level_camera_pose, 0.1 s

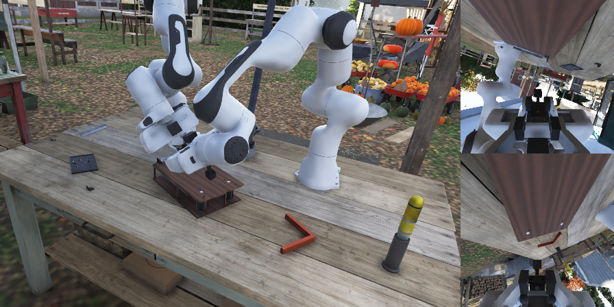R -129 446 952, 58 78 -23, 70 -33 64, 19. L -102 433 918, -51 38 77, -70 33 -63, 29. Camera 648, 3 43 90, 100 -8 0
R468612488558578477570467564019 L474608480449538577430533437029

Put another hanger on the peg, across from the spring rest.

R468612488558578477570467564000 L473609481449538577430533437029
